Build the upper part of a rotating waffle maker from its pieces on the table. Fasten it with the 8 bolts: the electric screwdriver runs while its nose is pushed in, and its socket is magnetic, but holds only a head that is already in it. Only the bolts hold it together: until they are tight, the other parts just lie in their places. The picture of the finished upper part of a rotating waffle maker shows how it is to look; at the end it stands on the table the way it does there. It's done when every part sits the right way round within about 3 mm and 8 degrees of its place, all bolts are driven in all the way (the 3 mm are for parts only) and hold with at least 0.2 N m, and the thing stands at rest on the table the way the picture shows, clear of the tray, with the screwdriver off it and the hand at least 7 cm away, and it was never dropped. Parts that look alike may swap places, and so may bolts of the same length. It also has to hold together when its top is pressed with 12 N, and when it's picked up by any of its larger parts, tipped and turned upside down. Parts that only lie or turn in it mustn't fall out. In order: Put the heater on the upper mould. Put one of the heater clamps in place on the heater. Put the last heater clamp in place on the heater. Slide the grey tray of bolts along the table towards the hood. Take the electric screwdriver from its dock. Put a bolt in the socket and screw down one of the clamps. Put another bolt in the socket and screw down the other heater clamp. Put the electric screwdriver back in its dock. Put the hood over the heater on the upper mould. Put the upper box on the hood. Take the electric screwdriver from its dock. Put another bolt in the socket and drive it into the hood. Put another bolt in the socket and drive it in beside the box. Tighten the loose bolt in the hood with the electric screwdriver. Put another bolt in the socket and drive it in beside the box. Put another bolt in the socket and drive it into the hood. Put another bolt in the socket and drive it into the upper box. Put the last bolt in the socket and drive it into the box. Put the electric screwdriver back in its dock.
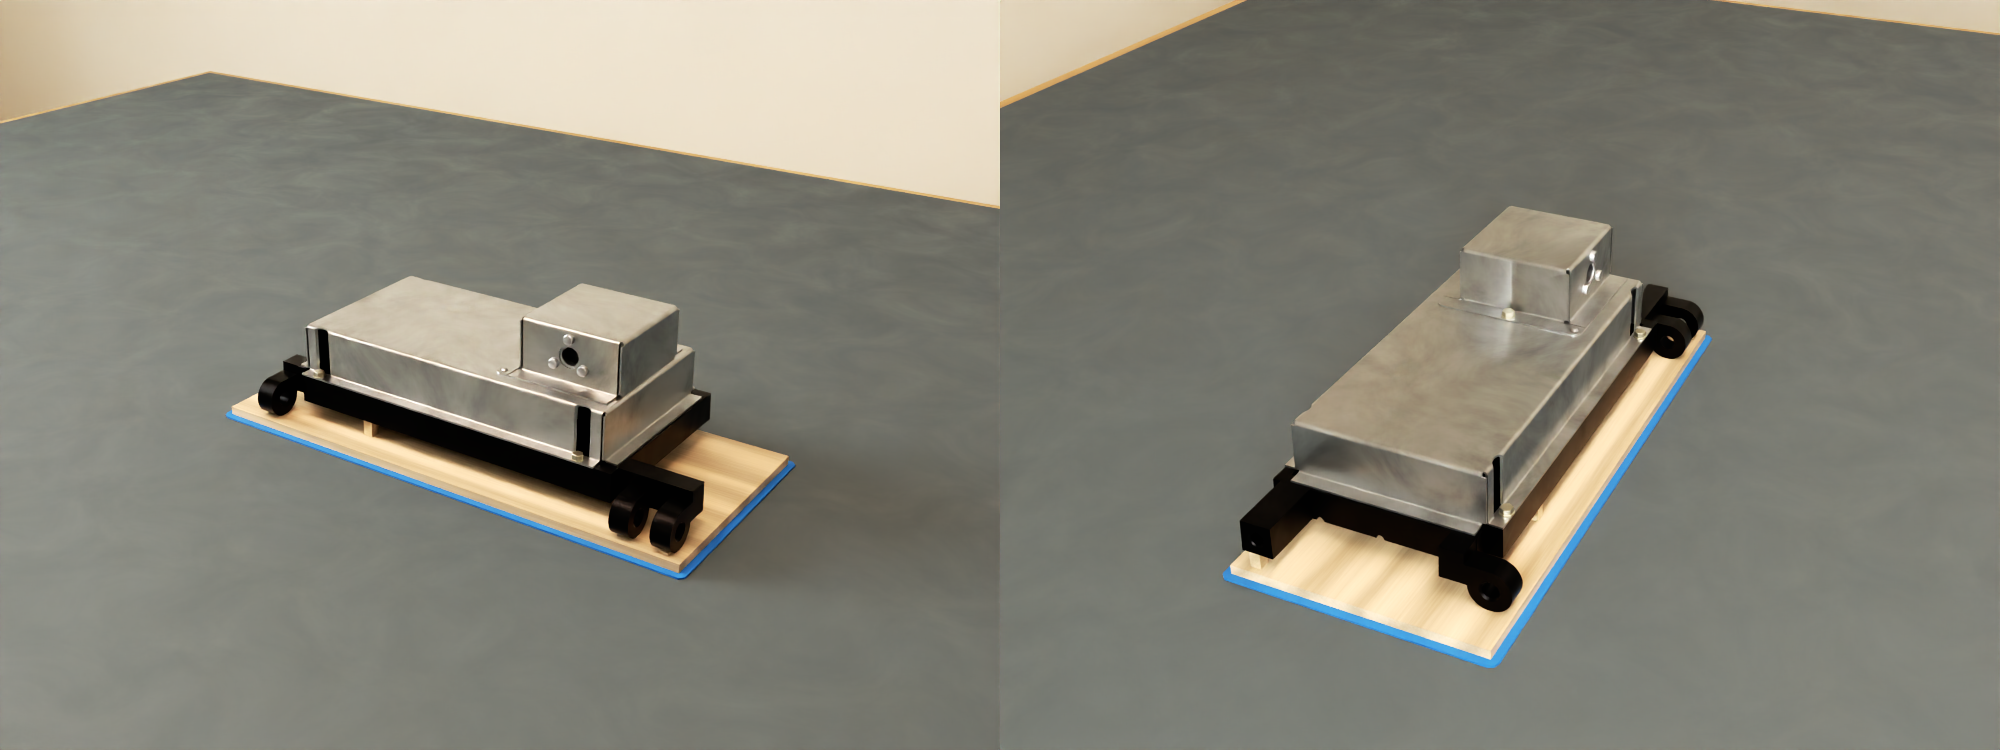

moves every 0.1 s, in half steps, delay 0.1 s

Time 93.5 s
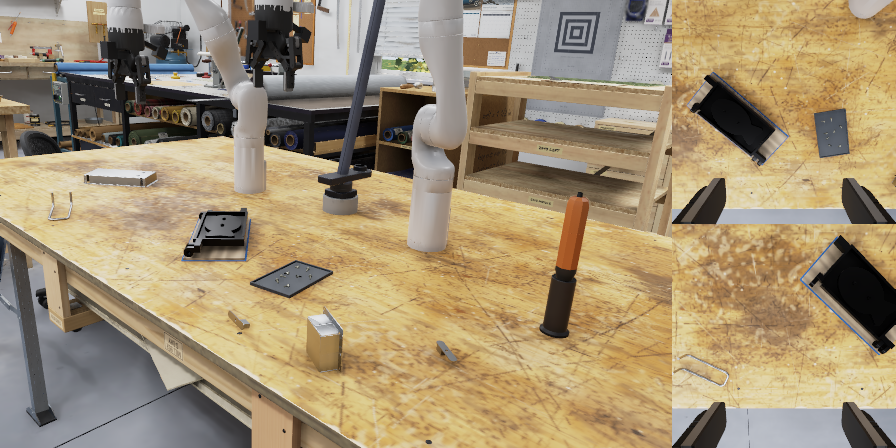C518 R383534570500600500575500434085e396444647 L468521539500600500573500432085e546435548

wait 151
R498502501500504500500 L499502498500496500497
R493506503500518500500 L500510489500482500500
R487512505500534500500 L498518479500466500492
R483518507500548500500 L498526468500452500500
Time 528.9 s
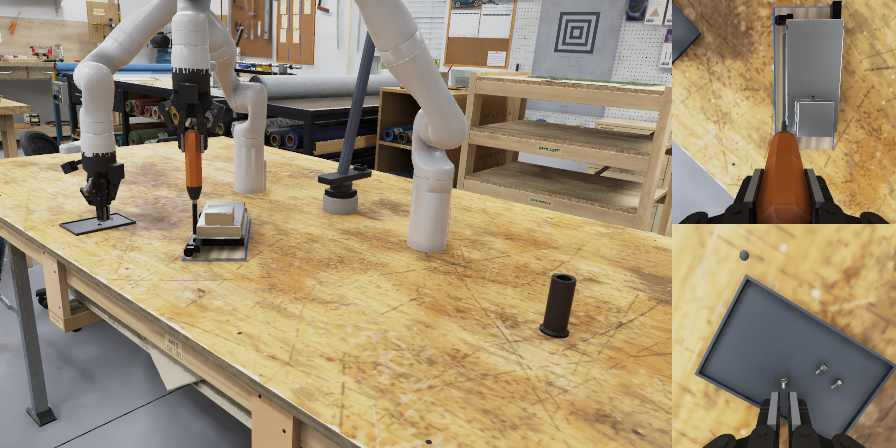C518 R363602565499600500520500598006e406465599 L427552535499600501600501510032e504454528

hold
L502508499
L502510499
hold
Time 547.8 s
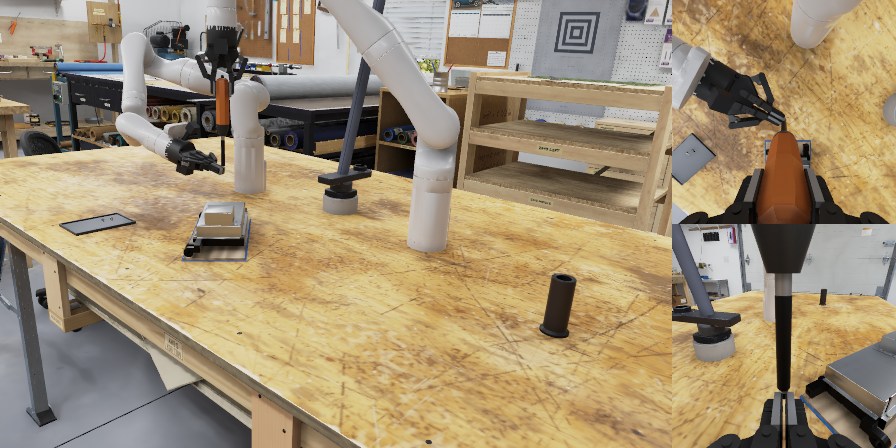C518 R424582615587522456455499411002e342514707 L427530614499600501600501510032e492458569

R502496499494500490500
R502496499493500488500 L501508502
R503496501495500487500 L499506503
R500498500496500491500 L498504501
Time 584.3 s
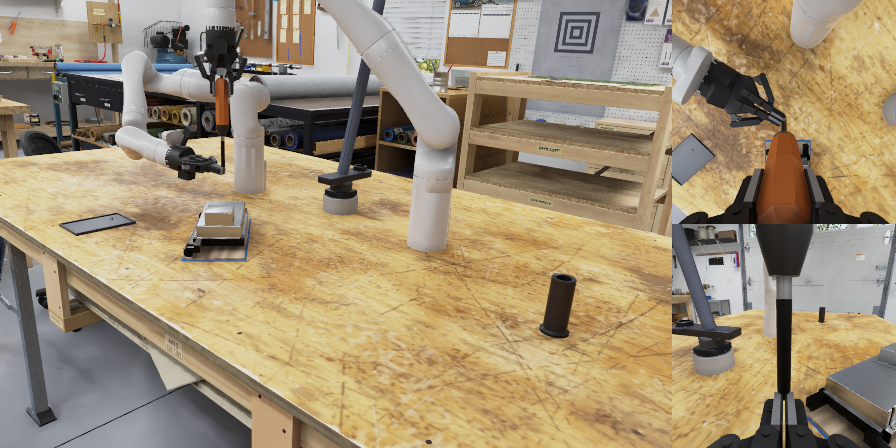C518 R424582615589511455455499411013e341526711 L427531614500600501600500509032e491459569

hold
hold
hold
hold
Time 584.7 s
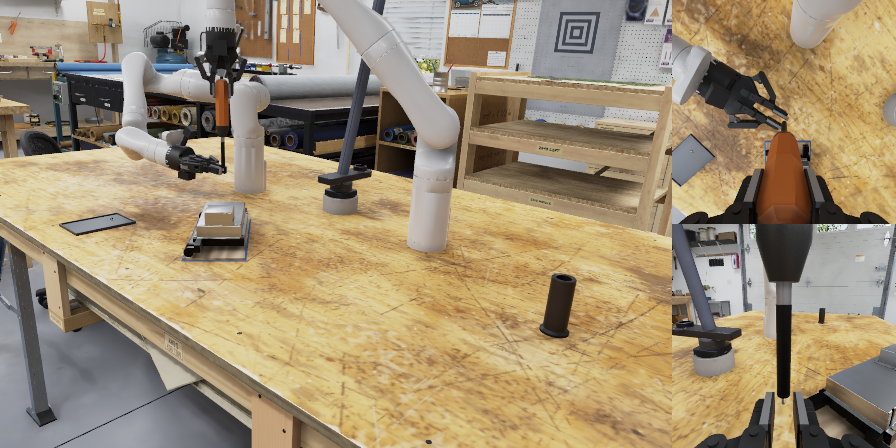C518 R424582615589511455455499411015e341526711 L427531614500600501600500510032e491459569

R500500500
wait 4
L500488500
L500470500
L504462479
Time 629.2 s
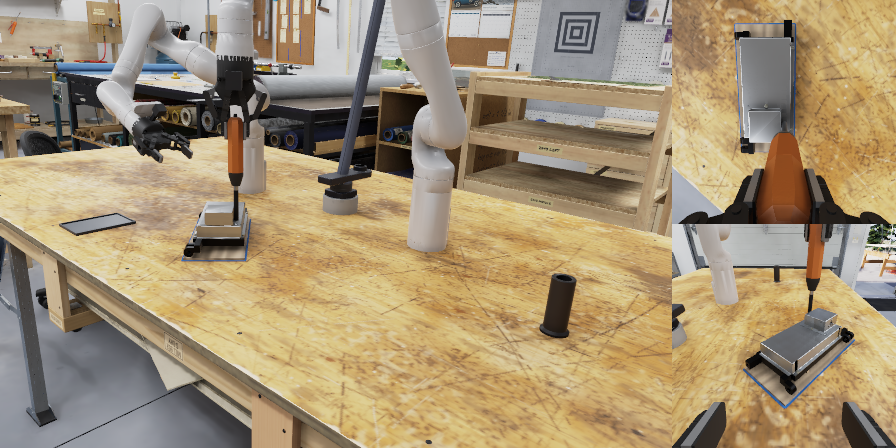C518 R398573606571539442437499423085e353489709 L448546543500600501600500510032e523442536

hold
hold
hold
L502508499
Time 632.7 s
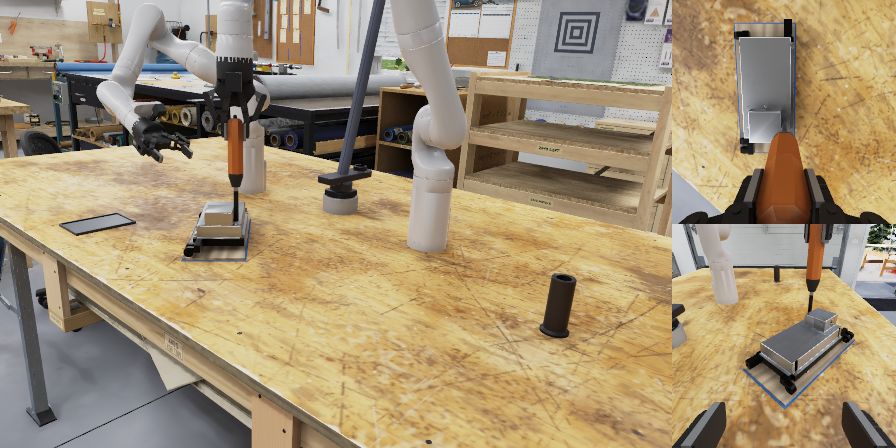C518 R398573606571539442437499423085e353489709 L448546543500600501600500510032e522442535

hold
hold
hold
hold
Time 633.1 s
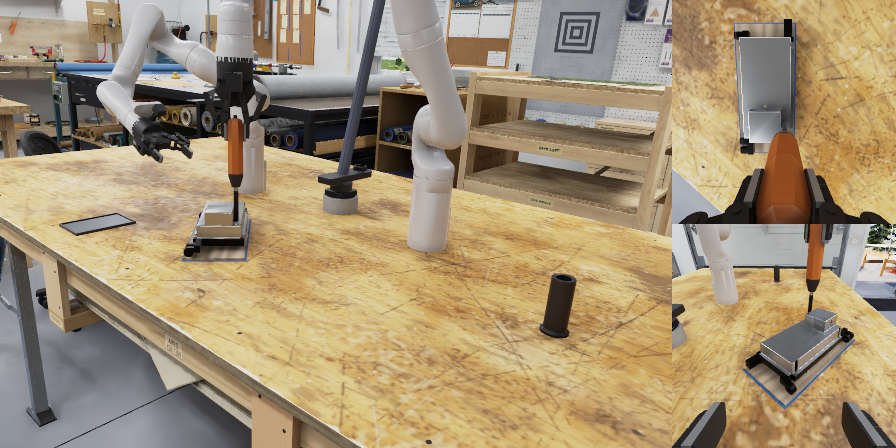C518 R398573606571539442437499423085e353489709 L448546543500600501600500509032e523442535

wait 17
L500506500
L500498500
L502492499
L503486501
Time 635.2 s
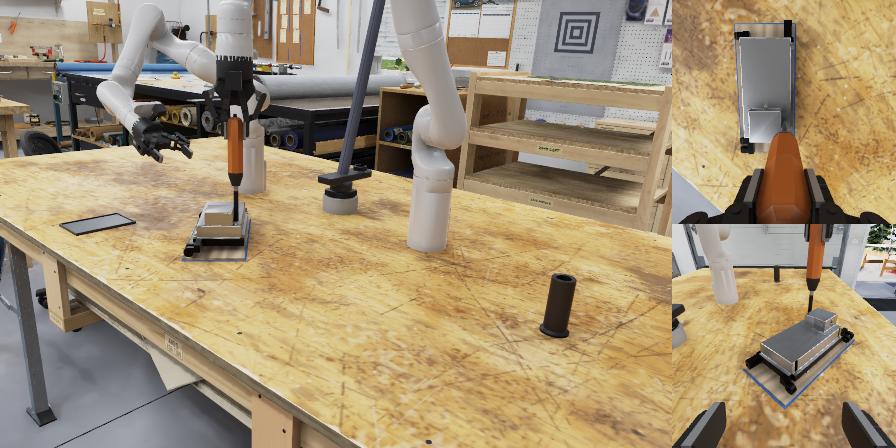C518 R398573606571539442437499423085e353489709 L448545543500600501600500510032e523442535

L503480501
L503470501
L503472501
hold
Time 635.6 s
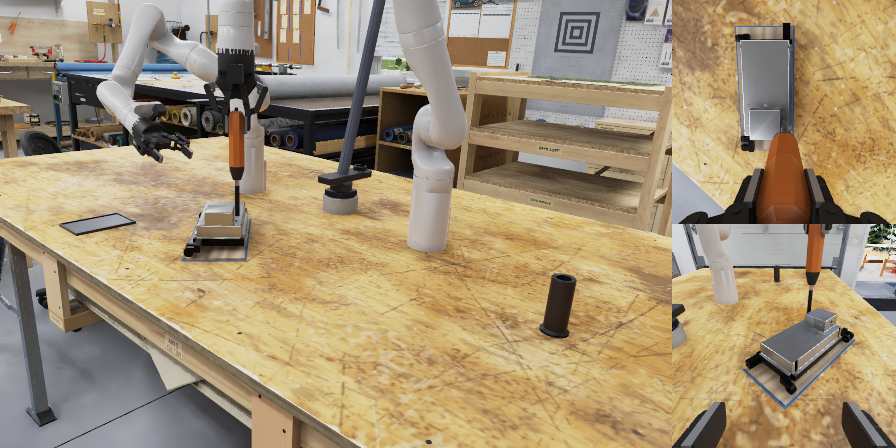C518 R398573606571539442437499423085e353489709 L449542543500600501600500510032e524442536

hold
hold
hold
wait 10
L500486500
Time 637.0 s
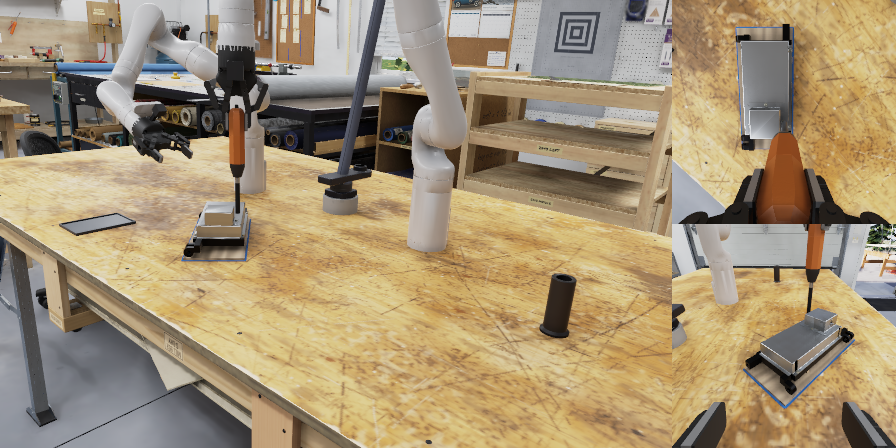C518 R398573606571539442437499423085e353489709 L449541543500600501600500510032e525441536

L501468497500498500500
L513454484500494500500
L531450459500484500500
L549460436500476500500
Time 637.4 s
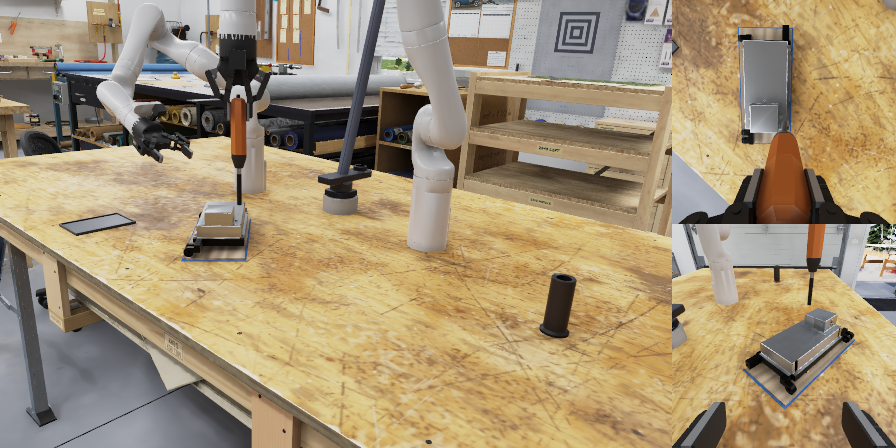C518 R398573606571539442437499423085e353489709 L452533539500600501599500515032e529440537

L559476423500470500500
L568492418500468500500
L568496413500466500500
L566496414500468500500
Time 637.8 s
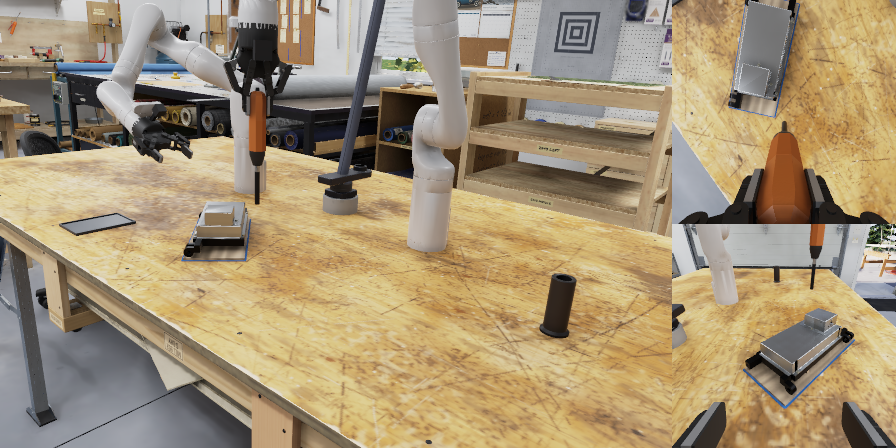C518 R398573606571539441437499423085e353489709 L465530522499600501593501537032e541437540

L567496416499468498500
L567496416499468498500
L567496416499466498500
L567496416500466500500
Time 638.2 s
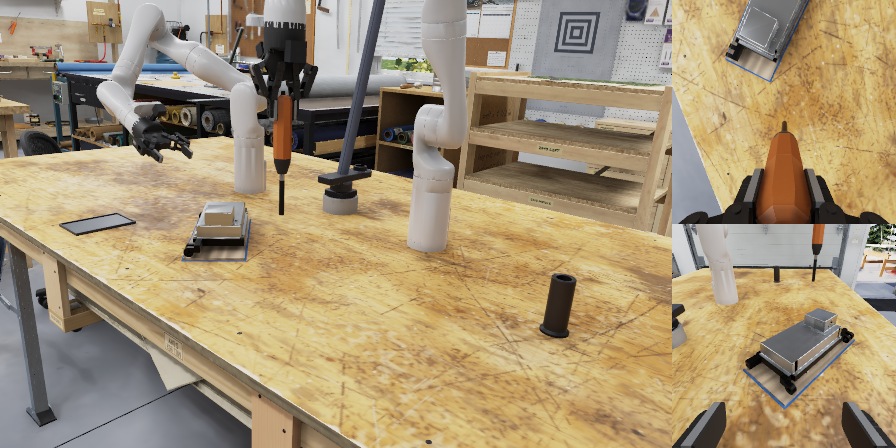C518 R398573606571539441437499423085e353489709 L478530506499600501583500556032e546436541

L568496418500468500500
L573498420499468498500
L577498425497466499500
L582498431497466499500
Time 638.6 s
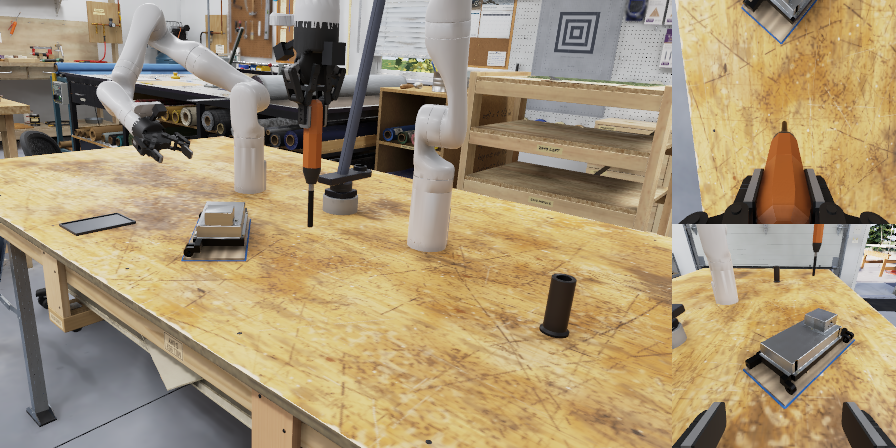C518 R398573606571539442437499423085e353489709 L493530489499600501567500574032e550435540

L586498436500466500500
L588498442500468500500
L593498442500468500500
L593496448499466498500
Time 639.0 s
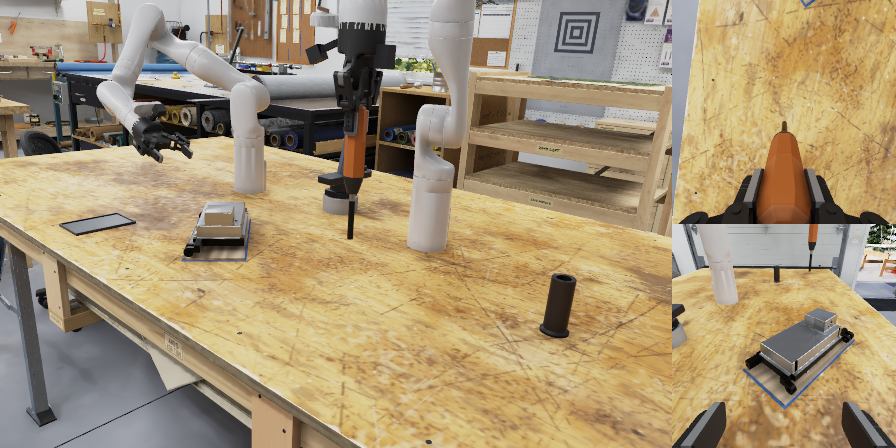C518 R398573606571539442437499423085e353489709 L511530476499600500547500588032e553435540

L597496453499466498500
L599496461499468498500
L604498468500466500500
L602498475500466500500
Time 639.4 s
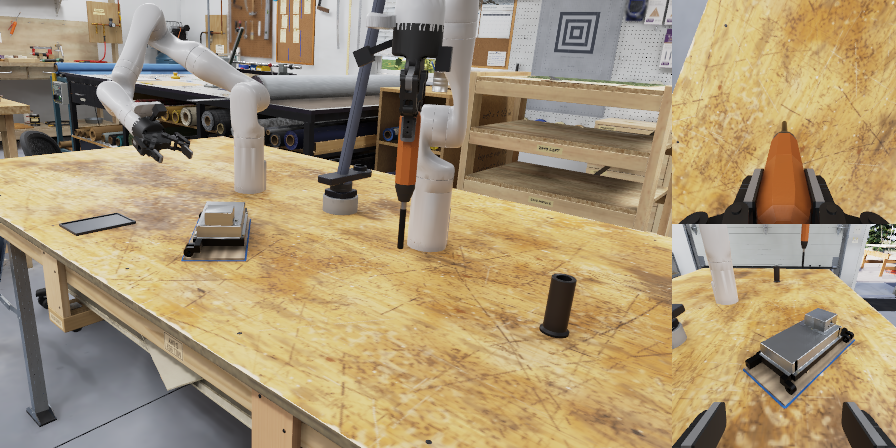C518 R398573606571539442437499423085e353489709 L532530466499600500523500597032e556435540

L606496478499468498500
L604494480497468499500
L606494484499466498500
L607496486500466500500
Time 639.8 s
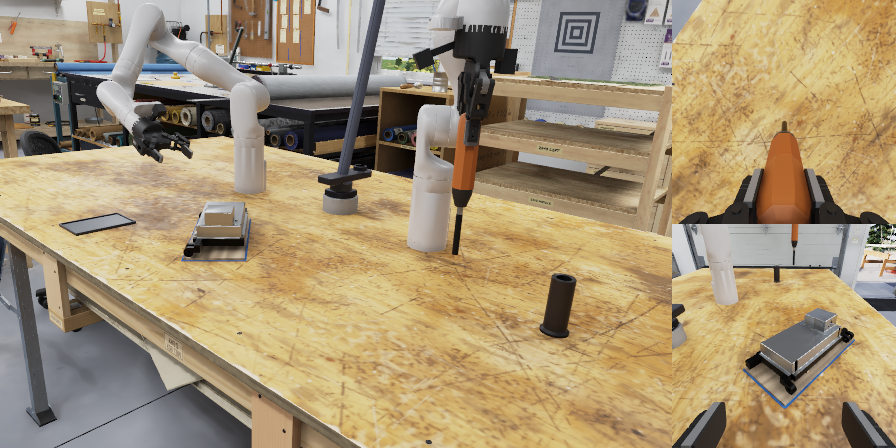C518 R398573606571539442437499423085e353489709 L555529461499600499499501600032e558435539

L607498486500468500500
L607496486500468500500
L606496489499468498500
L602498490499468498500
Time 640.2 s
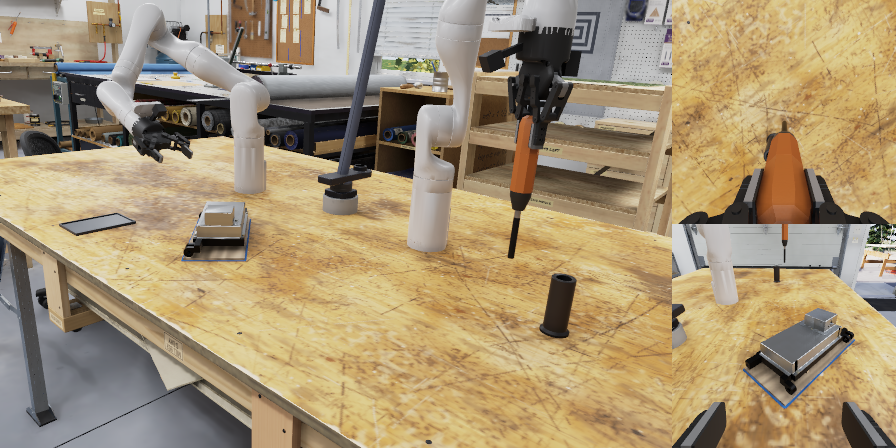C518 R398573606571539442437499423085e353489709 L577529459499600500475500597032e561436536

L592500492500472500500
L569504493500480500500
L544514497499488498500
L521514498499494498500
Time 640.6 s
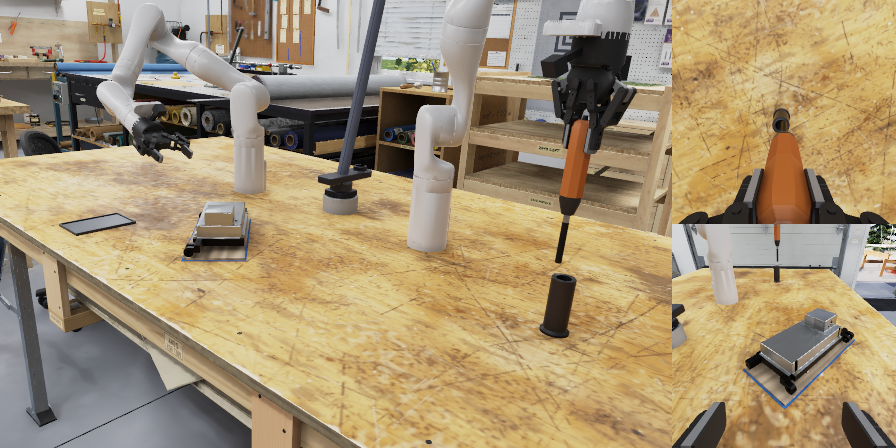C518 R398573606571539442437499423085e353489709 L595530457499600499457500590032e565438529

hold
hold
hold
hold
hold
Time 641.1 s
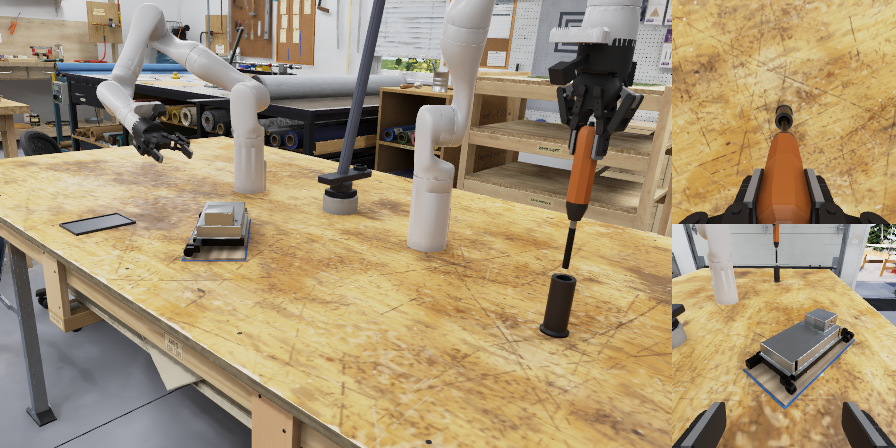C518 R398573606571539442437499423085e353489709 L596532457500600499456500590032e565438528

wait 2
L500500500
L502512499
L502524499
L501532502
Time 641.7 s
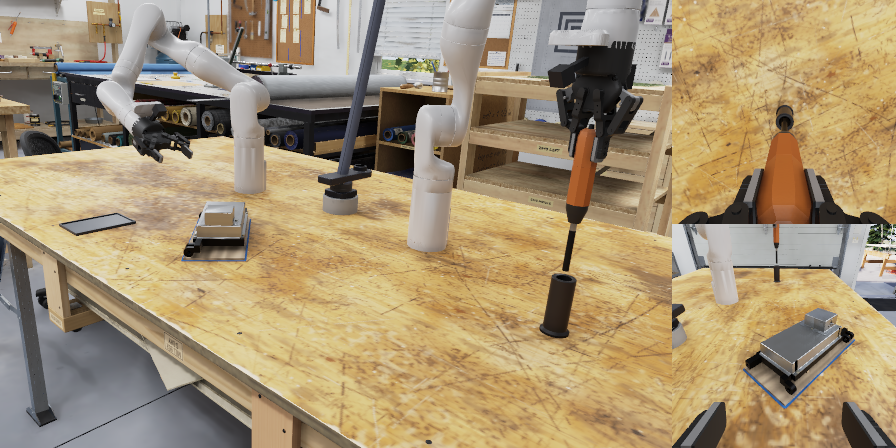C518 R398573606571539442437499423085e353489709 L597534457500600499456501590032e565438528

L500534500
L500540500
L500548500
L501554502
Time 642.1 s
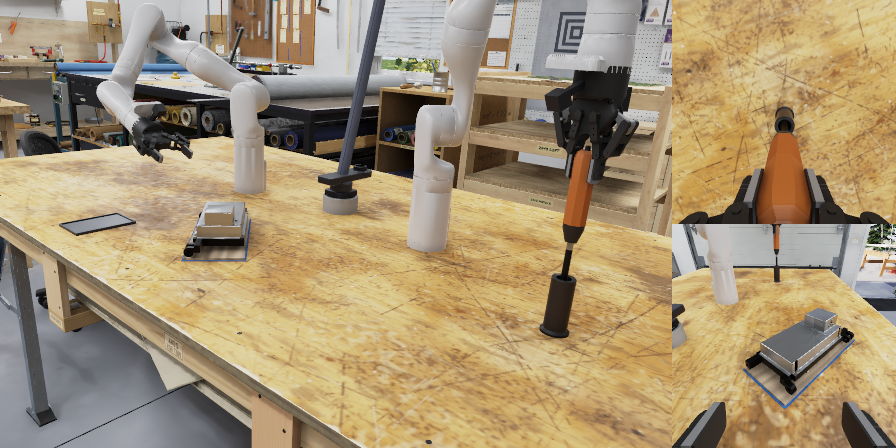C518 R398573606571539442437499423085e353489709 L597544457500600499456500590032e566439525

L500556500
L498548501
L498536501
L500522500
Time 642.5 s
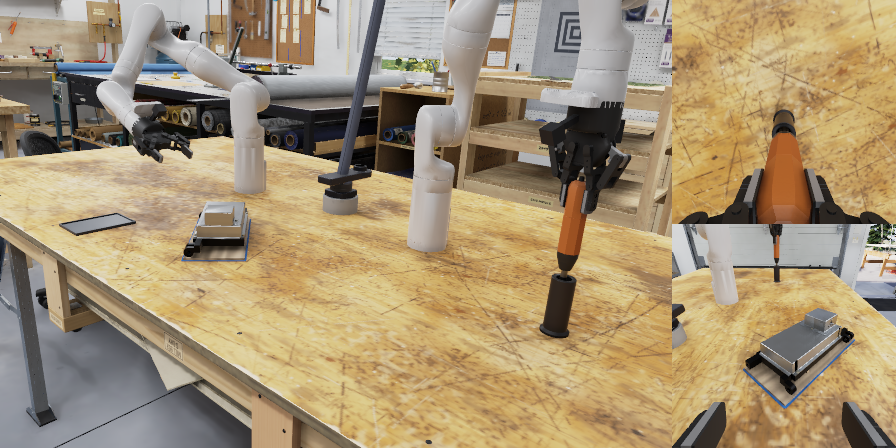C518 R398573606571539442437499423085e353489709 L597554457500600500456500590032e567440522

L500516500
L500514500
L498514501
hold
